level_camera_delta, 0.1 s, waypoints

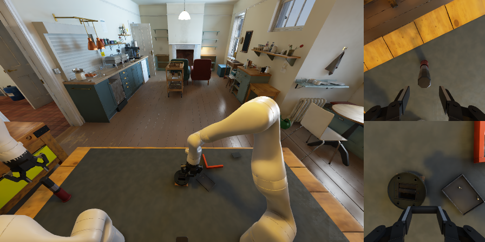R 56 736 449, -8 100 0, 100 8 1, 48. L -729 568 346, 0 100 0, 43 0 91, 57. Camera 843, 0 58 82, 100 0 0

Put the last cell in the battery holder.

R446524504499508500490 L500500500500500500500
